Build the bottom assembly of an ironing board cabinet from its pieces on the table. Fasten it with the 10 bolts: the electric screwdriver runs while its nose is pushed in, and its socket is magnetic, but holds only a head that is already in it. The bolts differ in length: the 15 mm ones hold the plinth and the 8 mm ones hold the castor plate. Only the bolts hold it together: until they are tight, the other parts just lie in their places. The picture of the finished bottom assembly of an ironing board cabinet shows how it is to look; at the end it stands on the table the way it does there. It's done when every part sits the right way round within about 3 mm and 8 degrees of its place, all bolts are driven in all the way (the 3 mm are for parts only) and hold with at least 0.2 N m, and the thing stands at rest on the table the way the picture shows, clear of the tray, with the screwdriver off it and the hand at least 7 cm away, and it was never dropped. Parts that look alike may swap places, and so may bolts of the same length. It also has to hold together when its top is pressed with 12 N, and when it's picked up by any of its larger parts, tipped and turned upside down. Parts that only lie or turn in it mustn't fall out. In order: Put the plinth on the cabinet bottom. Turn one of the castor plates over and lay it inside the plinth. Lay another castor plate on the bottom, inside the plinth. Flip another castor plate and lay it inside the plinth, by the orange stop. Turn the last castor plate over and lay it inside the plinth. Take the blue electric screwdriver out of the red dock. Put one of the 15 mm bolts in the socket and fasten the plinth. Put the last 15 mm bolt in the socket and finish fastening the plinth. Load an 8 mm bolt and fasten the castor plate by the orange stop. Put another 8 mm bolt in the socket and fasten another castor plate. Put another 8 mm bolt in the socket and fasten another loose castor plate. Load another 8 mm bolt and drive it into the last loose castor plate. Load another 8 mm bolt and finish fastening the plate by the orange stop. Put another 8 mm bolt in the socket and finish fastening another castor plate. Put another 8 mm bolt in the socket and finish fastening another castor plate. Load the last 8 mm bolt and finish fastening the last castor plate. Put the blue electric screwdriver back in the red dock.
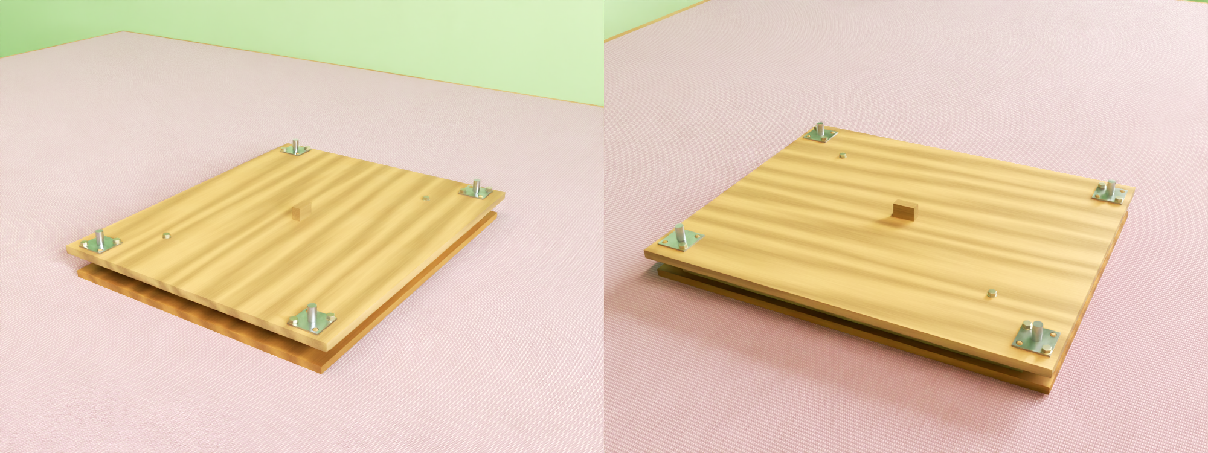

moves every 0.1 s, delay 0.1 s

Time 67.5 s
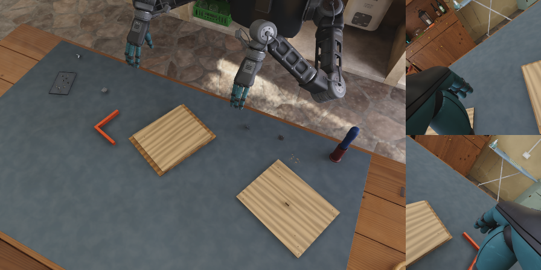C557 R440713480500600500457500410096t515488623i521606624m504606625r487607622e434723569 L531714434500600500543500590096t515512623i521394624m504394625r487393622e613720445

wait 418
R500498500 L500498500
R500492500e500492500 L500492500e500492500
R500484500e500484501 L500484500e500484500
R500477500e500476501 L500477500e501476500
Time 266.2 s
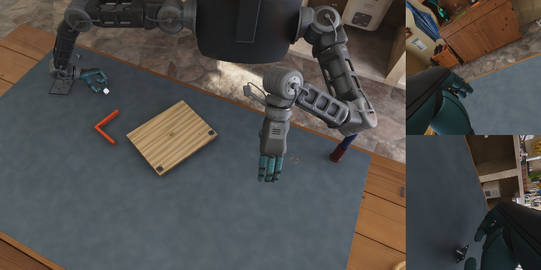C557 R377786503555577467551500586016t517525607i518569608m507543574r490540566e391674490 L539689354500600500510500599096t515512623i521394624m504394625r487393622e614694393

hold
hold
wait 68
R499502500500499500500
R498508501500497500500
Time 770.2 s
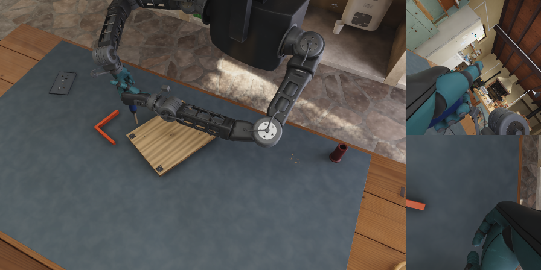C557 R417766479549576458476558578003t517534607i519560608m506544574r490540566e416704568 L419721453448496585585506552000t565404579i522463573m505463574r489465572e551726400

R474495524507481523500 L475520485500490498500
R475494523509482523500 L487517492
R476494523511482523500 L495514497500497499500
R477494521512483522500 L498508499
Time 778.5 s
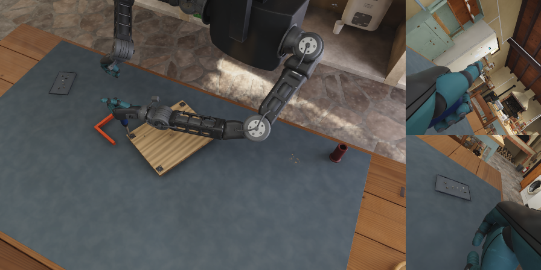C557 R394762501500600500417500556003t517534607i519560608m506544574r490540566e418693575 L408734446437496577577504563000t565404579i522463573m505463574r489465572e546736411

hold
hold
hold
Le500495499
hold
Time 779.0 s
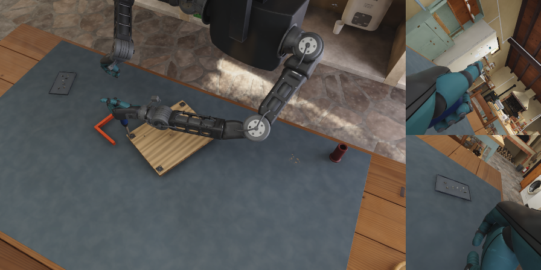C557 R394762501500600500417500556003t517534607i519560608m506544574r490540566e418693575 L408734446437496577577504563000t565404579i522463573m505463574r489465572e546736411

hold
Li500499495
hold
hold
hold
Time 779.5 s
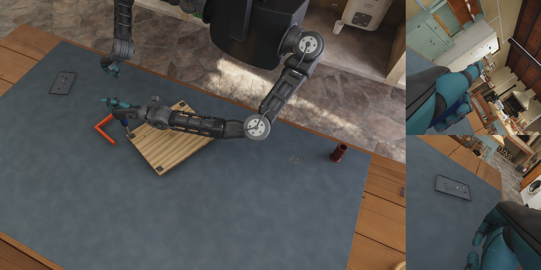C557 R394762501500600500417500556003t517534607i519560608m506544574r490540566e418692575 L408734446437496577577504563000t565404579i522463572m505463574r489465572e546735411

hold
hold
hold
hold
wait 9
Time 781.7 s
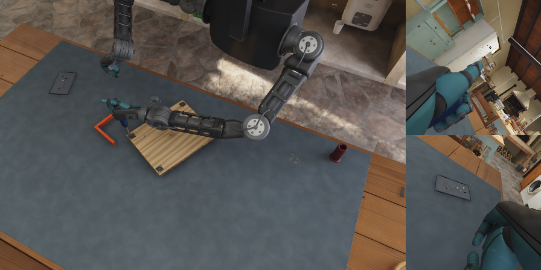C557 R394762501500600500417500556003t517534607i519560608m506544574r490540566e418692575 L408735447437497577577504563000t565404579i522463572m505463574r489465572e545735411

L500504501
L500504501
Lr500499496
L501504500
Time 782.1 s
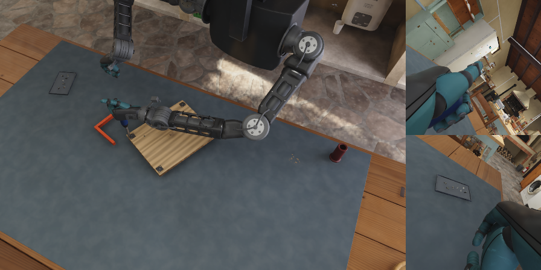C557 R394762501500600500417500556003t517534607i519560608m506544574r490540566e418692575 L408736447437497577577505563000t565404579i522463572m505463574r489465572e545735412

L501505499
hold
L501504499
Lm500498494
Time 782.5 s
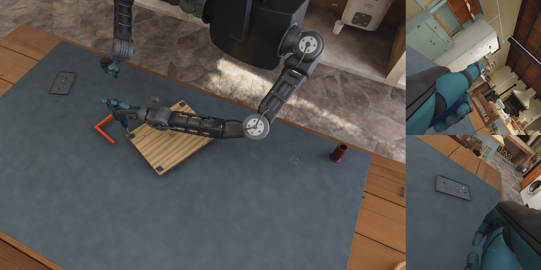C557 R394762501500600500417500556003t517534607i519560608m506544574r490540566e418692575 L408736447437497577577505563000t565404579i522463572m505463574r489466572e545735411

L501505499
L501505500
hold
hold
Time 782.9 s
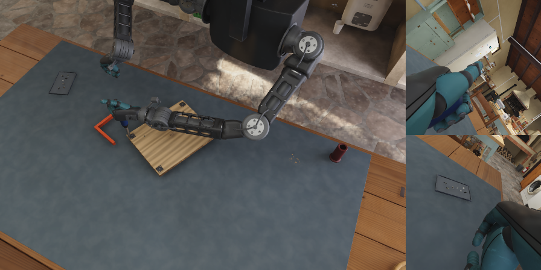C557 R394762501500600500417500556003t517534607i519560608m506544574r490540566e418692575 L408736447437497577577505563000t565404579i522463572m505463574r489466572e545735411

hold
L501505500
hold
hold
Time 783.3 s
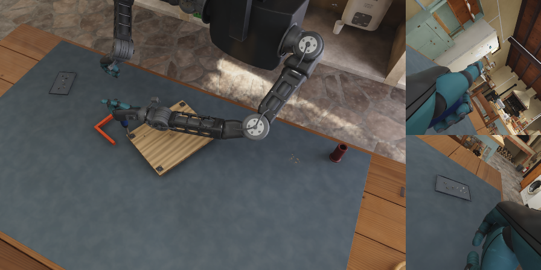C557 R394762501500600500417500556003t517534607i519560608m506544574r490540566e418692575 L408737447437497577577505563000t565404579i522463572m505463574r489466572e545735411

hold
L501505500
hold
hold
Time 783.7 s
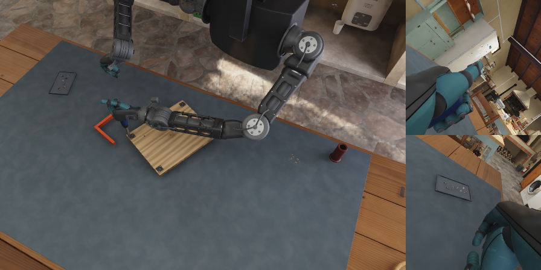C557 R394762501500600500417500556003t517534607i519560608m506544574r490540566e418692575 L408737447437497577577505563000t565404579i522463572m505463574r489466572e545735412

hold
L502505500
hold
hold
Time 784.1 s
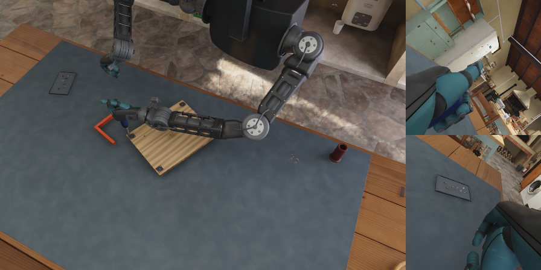C557 R394762501500600500417500556003t517534607i519560608m506544574r490540566e418692575 L408737447437497577577505563000t565404579i522463572m505463574r489466572e545735412

hold
L501505499
hold
L501505500
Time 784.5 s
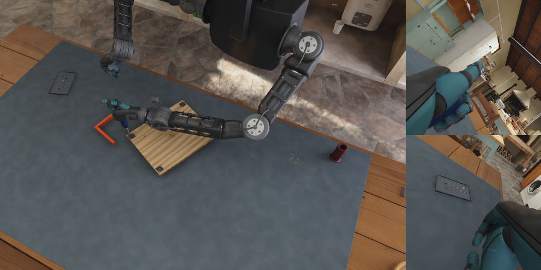C557 R394762501500600500417500556003t517534607i519560608m506544574r490540566e418692575 L408737447437497577577505563000t565404579i522463572m505463574r489466572e545735411

hold
L501505500
hold
hold
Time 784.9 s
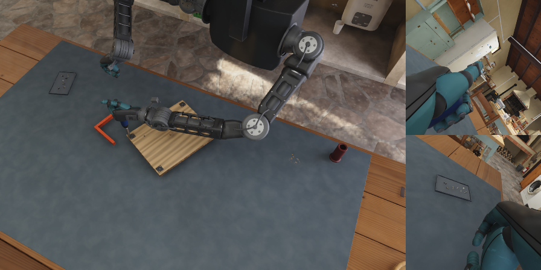C557 R394762501500600500417500556003t517534607i519560608m506544574r490540566e418692575 L408737447437497577577505563000t565404579i522463572m505463574r489466572e545735412

Lr500500495
hold
hold
hold
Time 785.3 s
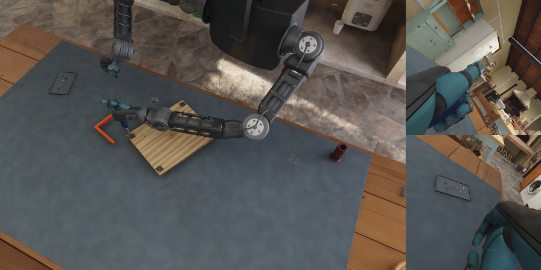C557 R394762501500600500417500556003t517534607i519560608m506544574r490540566e418692575 L408737447437497577577505563000t565404579i522463572m505463574r489466572e545735412

hold
hold
Lr500499495
hold
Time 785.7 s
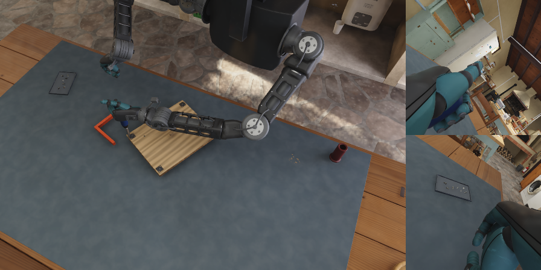C557 R394762501500600500417500556003t517534607i519560608m506544574r490540566e418692575 L408737447437497577577505563000t565404579i522464572m505463574r489466572e545735412

hold
hold
hold
hold
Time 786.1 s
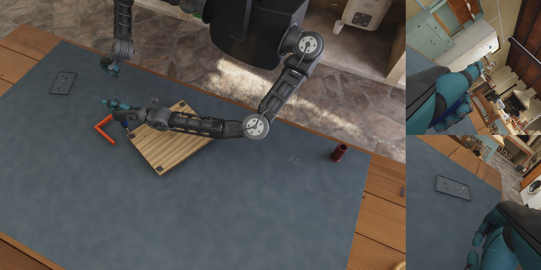C557 R394762501500600500417500556003t517534607i519560608m506544574r490540566e418692575 L408737447437497577577505563000t565404579i522464572m505463574r489466571e545735411

hold
hold
hold
hold
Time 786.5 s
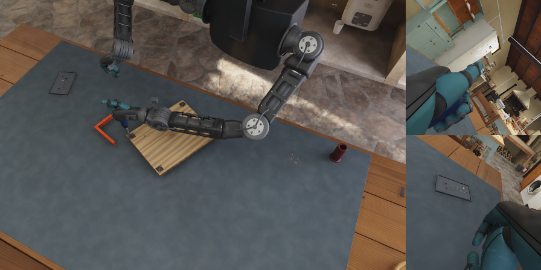C557 R394762501500600500417500556003t517534607i519560608m506544574r490540566e418692575 L408737447437497577577505563000t565404579i522464572m505463574r489466571e545735411

hold
hold
hold
hold
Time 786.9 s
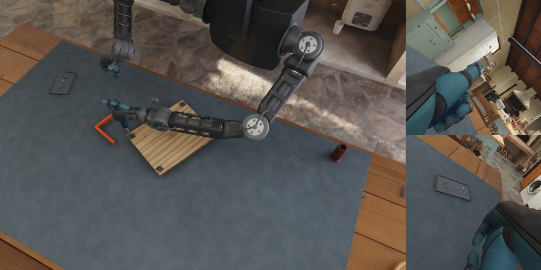C557 R394762501500600500417500556003t517534607i519560608m506544574r490540566e418692575 L408737447437497577577505563000t565404579i522464572m505463574r489466571e545735411

hold
hold
hold
hold
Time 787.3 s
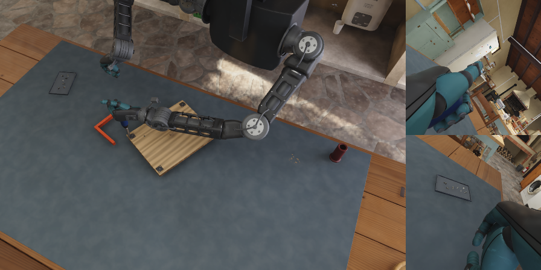C557 R394762501500600500417500556003t517534607i519560608m506544574r490540566e418692575 L408737447437497577577505563000t565404579i522464572m505463574r489466571e545735411

hold
hold
hold
hold
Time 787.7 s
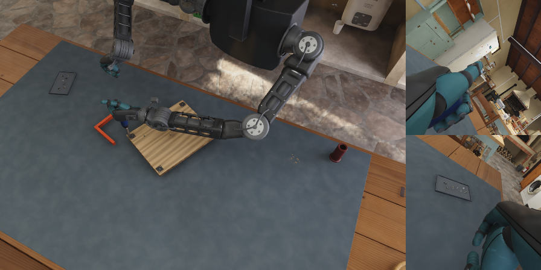C557 R394762501500600500417500556003t517534607i519560608m506544574r490540566e418692575 L408737447437497577577505563000t565404579i522464572m505463574r489466571e545735411

hold
hold
hold
hold
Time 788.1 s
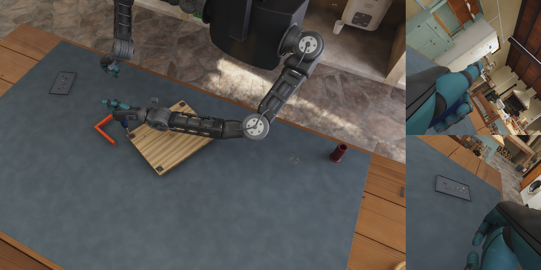C557 R394762501500600500417500556003t517534607i519560608m506544574r490540566e418692575 L408737447437497577577505563000t565404579i522464572m505463574r489466571e545735411

hold
hold
hold
hold
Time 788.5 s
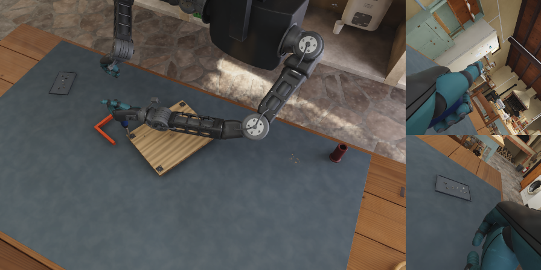C557 R394762501500600500417500556003t517534607i519560608m506544574r490540566e418692575 L408737447437497577577505563000t565404579i522464572m505463574r489466571e545735411

hold
hold
hold
hold
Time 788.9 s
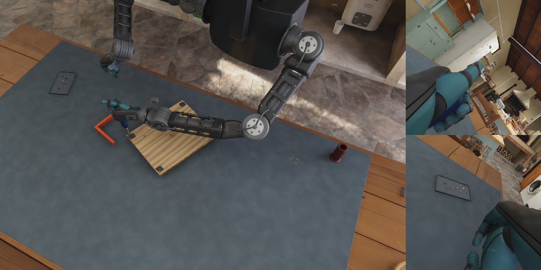C557 R394762501500600500417500556003t517534607i519560608m506544574r490540566e418692575 L408737447437497577577505563000t565404579i522464572m505463574r489466571e545735411

hold
hold
hold
hold
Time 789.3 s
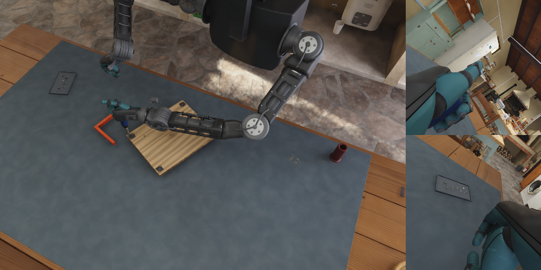C557 R394762501500600500417500556003t517534607i519560608m506544574r490540566e418692575 L408737447437497577577505563000t565404579i522464572m505463574r489466571e545735411

hold
hold
hold
hold
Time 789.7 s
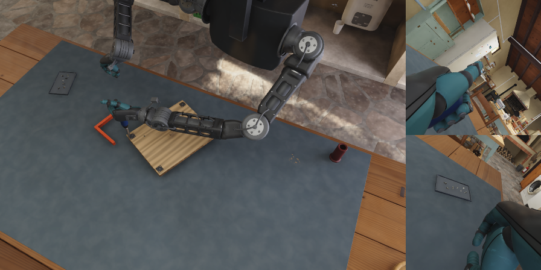C557 R394762501500600500417500556003t517534607i519560608m506544574r490540566e418692575 L408737447437497577577505563000t565404579i522464572m505463574r489466571e545735411

hold
hold
hold
hold
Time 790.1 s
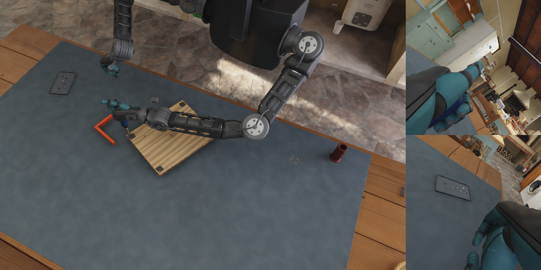C557 R394762501500600500417500556003t517534607i519560608m506544574r490540566e418692575 L408737447437497577577505563000t565404579i522464572m505463574r489466571e545735411

hold
hold
hold
hold
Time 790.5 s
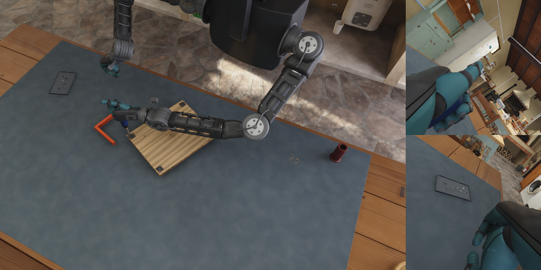C557 R394762501500600500417500556003t517534607i519560608m506544574r490540566e418692575 L408737447437497577577505563000t565404579i522464572m505463574r489466571e545735411

hold
hold
hold
hold
